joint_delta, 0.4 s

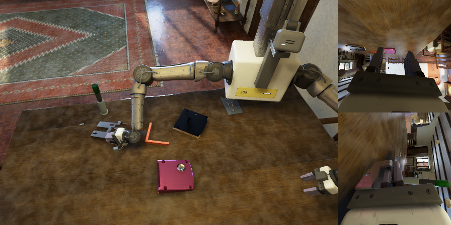R joints 40 88 -73 92 16 -90 -143, 332 -780 49, -9 -96 -27, -7 -26 96, 3. L joints 73 44 -66 94 106 -73 -53, 565 157 158, 0 -64 -77, 99 -11 9, 52. Torso joints 442. Base. Camera 986 -371 1095, -63 -7 -77, -10 100 -1

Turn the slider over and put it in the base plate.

R519526526532511473461498 L500500500500500500500500 B500500500
